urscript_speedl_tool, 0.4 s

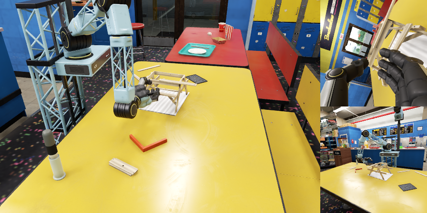R -57 560 1200, 36 6 93, 29 94 -17, 23, tips 0 -24 176, 30 22 178, 0 22 178, -30 22 178. Base. Camera 729, 0 49 87, 100 1 0

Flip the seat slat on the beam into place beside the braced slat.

speedl(in_tool([0.073, 0.001, 0.027, 0.01, 0.05, -1.25]), a=5)
rq_move(216)
set_thumb([0.000, 0.000, 0.000])
set_index([0.000, 0.000, 0.000])
set_middle([0.000, 0.000, 0.000])
set_ring([0.000, 0.000, 0.000])
set_base([0.000, 0.000, 0.000])
